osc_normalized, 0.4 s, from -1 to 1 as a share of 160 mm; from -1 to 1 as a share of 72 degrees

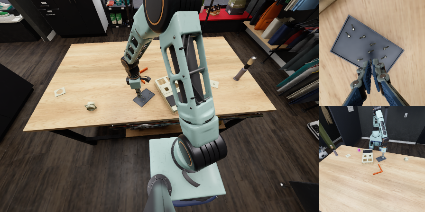R 451 230 806, 0 0 -100, -100 -3 0, 6. Base. Camera -13 129 1428, 50 -5 -87, -9 -100 0

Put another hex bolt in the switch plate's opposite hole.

[-0.077, -0.245, 0.354, 0.002, -0.001, 0.057, 0.90, 0.000, 0.000, 0.000]
